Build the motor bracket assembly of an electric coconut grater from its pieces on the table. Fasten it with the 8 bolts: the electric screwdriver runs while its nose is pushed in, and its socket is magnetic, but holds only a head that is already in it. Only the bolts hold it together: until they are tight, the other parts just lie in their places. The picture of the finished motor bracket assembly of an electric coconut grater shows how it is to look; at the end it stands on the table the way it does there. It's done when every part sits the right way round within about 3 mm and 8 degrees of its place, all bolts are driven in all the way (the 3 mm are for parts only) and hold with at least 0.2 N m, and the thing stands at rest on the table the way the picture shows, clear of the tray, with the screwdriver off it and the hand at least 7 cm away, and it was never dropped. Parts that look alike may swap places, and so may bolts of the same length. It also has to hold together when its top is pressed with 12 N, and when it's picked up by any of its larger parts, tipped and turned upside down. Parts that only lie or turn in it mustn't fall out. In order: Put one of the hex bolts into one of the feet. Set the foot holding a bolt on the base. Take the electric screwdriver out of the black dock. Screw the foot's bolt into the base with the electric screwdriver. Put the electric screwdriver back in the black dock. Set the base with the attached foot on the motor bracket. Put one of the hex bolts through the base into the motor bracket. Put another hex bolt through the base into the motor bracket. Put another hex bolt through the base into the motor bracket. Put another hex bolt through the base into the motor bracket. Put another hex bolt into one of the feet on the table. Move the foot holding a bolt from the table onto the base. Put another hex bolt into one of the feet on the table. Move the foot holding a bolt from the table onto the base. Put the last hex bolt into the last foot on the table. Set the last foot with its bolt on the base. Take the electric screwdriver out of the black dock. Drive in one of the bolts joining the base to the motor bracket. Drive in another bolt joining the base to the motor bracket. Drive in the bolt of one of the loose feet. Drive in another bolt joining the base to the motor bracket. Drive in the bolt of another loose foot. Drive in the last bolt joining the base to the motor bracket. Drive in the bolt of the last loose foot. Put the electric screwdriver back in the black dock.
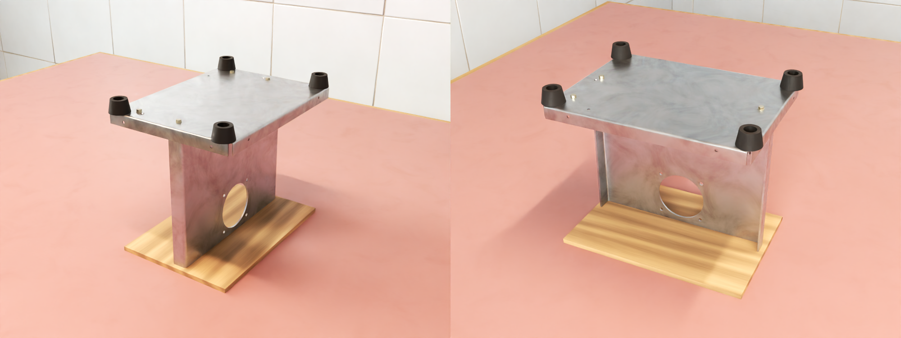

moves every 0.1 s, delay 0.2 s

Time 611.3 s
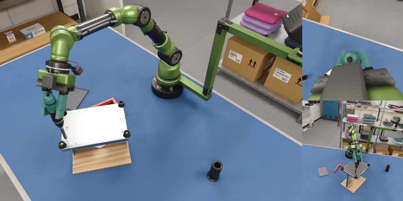C547 R431645363484578440403500526036e491612456

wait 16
R499498500500501500500
R499496500
R498493498500503500500
R496491496500507500500
R495490493500509501500
R494493490500510501500
R496496490500508500500
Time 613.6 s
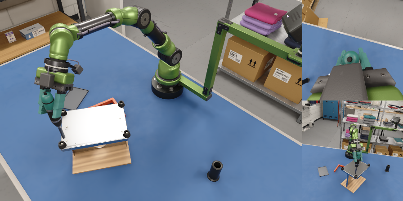C547 R429641361477578442407499536036e492613453

R498499493500505500500
R499500496500503500500
hold
hold
hold
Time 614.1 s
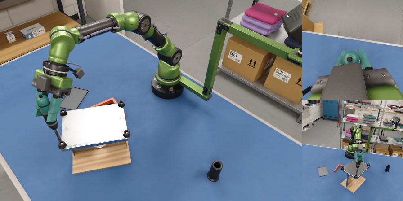C547 R428641358473578444410499543036e492615448

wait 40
R500500501500502500500
R499502501500505500500
R499503501500508500500
R498505501500512500500
R498505502500513500500
R499505502500513500500
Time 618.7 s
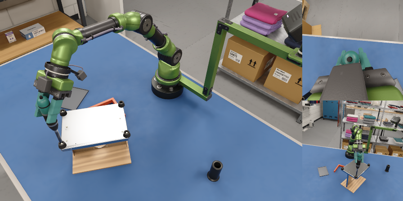C547 R428643358466578448415499553036e494614448

R499503501500510500500
R499502501500506500500
hold
hold
hold
